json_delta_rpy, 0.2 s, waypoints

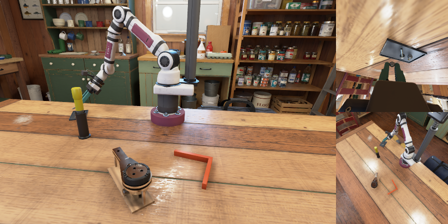R -4 -470 50, 45 -54 -71, 75 66 -3, 13. Camera 861 99 395, -92 -10 -38, -12 99 1

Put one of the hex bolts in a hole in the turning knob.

{"arm": {"position": {"x": 29.2, "y": 0.1, "z": 11.4}, "rotation": {"roll": -0.8, "pitch": 5.7, "yaw": 9.5}, "grip": 0.00}}
